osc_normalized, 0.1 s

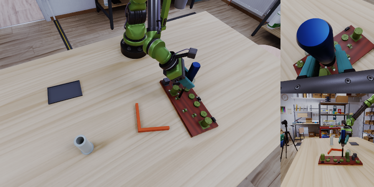R 425 8 147, 47 60 -65, 79 -61 0, 37. Camera 622 -380 588, -45 34 -83, 52 85 7

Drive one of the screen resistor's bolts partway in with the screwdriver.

[0.001, 0.000, -0.007, 0.000, 0.000, 0.000, 0.99]
